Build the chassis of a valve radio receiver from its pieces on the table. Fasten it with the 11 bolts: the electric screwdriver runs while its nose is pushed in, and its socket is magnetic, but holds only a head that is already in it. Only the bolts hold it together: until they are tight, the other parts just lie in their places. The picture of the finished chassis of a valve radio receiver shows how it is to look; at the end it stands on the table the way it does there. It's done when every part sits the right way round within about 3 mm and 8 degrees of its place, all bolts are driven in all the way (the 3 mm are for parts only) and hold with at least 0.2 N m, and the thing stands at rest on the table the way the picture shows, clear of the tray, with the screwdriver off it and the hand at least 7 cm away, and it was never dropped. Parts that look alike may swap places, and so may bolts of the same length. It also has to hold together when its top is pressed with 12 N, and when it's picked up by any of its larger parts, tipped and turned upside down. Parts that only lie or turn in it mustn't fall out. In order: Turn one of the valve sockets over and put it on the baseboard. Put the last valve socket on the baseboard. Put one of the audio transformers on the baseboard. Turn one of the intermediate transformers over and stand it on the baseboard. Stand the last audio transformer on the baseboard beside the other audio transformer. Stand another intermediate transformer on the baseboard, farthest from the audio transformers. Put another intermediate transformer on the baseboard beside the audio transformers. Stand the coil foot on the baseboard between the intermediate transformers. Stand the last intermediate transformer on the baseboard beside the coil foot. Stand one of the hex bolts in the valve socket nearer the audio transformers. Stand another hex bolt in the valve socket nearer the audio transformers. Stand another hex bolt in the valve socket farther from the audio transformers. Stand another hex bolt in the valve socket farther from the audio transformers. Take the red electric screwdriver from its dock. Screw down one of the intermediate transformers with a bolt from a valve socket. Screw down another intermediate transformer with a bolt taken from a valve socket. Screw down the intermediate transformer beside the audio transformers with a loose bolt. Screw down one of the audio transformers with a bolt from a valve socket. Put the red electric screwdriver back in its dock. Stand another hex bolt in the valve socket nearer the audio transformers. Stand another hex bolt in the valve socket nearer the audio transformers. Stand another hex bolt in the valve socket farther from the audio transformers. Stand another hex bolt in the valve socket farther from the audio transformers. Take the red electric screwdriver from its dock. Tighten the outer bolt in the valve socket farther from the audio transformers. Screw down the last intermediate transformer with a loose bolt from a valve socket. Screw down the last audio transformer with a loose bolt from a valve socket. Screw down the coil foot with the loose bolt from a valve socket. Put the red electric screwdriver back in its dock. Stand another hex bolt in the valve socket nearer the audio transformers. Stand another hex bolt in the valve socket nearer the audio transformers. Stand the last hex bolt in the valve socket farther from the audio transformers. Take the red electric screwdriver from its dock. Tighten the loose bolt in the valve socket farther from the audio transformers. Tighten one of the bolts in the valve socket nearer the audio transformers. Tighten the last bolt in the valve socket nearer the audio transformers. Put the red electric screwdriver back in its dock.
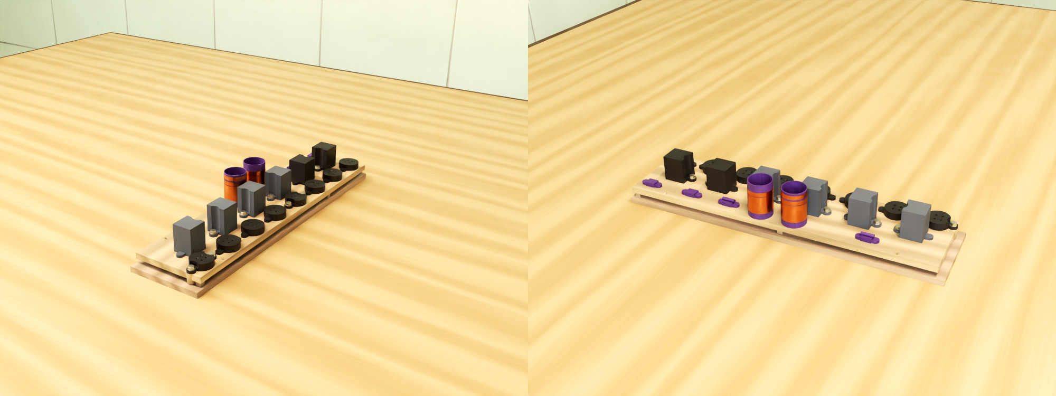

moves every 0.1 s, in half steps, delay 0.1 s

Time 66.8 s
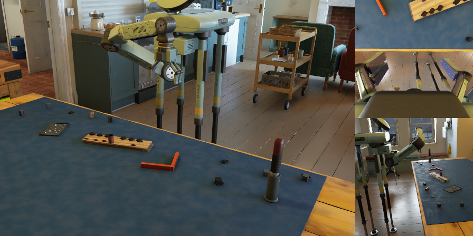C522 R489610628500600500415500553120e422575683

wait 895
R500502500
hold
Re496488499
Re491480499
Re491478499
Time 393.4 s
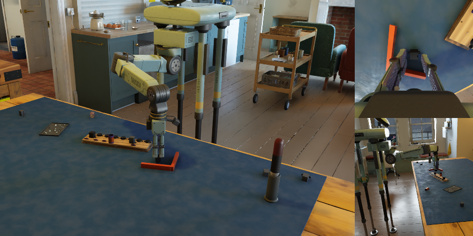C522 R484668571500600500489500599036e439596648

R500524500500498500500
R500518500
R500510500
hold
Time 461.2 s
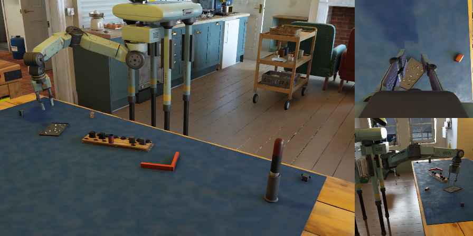C522 R336654669506598521586484548036e358581742

R410496546490572516500
R407496545490572514500
R408494547489572512500
R416494547490570509500
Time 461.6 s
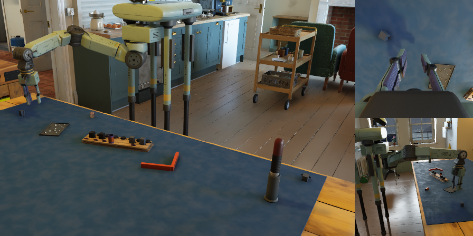C522 R316653679504599511600497497036e358581751

R426496544490564507500
R436504536492552507500
R449518526495540506500
R472534513497522503500
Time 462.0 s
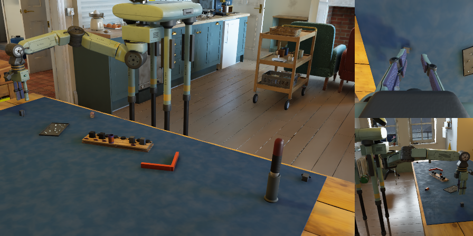C522 R299652689502600502587500451036e357583755

R487544504498510501500
R494548502
R497544497
R499536496499500502500
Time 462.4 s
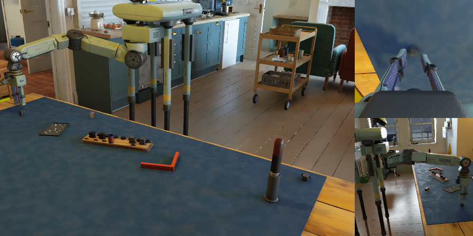C522 R295661690501600501581499441036e356588755

R499524498
hold
R500502500
hold
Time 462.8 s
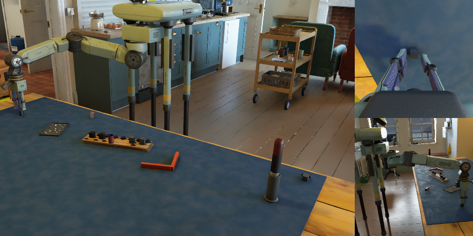C522 R295667690500600500581500441036e355591755

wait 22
R500506500500498500500
R500516500500496500500
R499524498500496500500
R499526498
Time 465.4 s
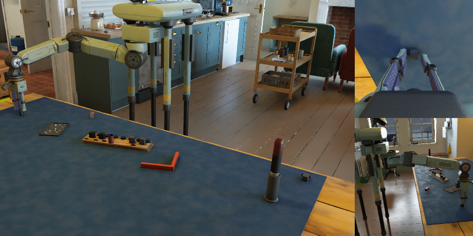C522 R295668690500600500582500443036e355592755

R499522498500498500500
hold
R500502500
R500500500500500500476
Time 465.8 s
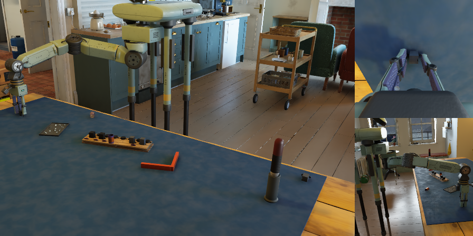C522 R295672690501600500583500444036e354594755

hold
hold
hold
hold
